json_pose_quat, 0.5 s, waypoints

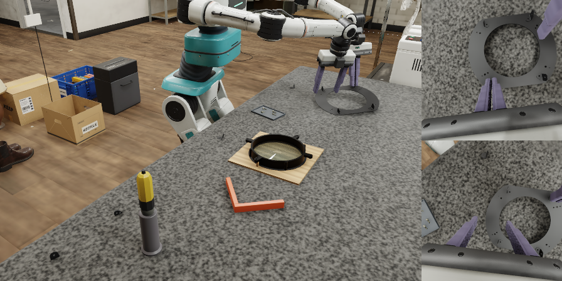R 539 -12 838, -14 16 -98, 85 52 -4, 77. L 633 161 818, 17 -14 -98, -86 -51 -7, 5. Base. Camera 679 -1491 1400, -35 80 -49, 92 40 0
{"right": {"position": [0.539, -0.012, 0.838], "rotation": [0.103, -0.488, -0.866, -0.037], "gripper": 0.077}, "left": {"position": [0.633, 0.161, 0.818], "rotation": [0.019, 0.862, -0.495, 0.107], "gripper": 0.005}, "base": [0.000, 0.000, 0.000]}

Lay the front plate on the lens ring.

{"right": {"position": [0.538, -0.012, 0.838]}, "left": {"position": [0.633, 0.154, 0.840], "rotation": [-0.019, 0.862, -0.499, 0.082]}}
